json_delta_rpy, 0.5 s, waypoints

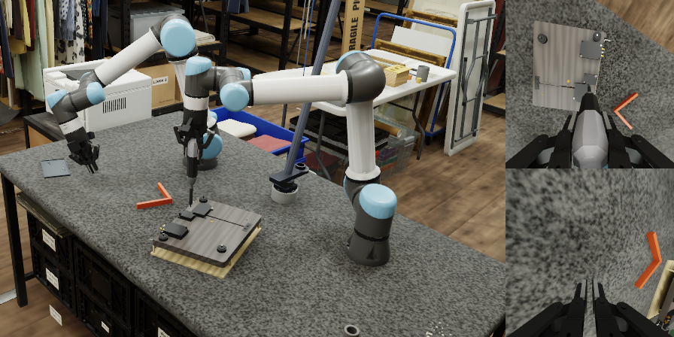R 516 -515 79, -22 41 -89, -49 74 46, 7. L 422 -63 291, 2 0 -100, 50 -87 1, 32. Camera 1482 1122 1032, -67 -59 -44, -69 72 9

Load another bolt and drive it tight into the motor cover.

{"right": {"position": {"x": 25.7, "y": -113.8, "z": -10.0}, "rotation": {"roll": -10.2, "pitch": -12.0, "yaw": 23.7}, "grip": 0.10}, "left": {"position": {"x": 0.5, "y": 0.2, "z": 1.8}, "grip": 0.26}}
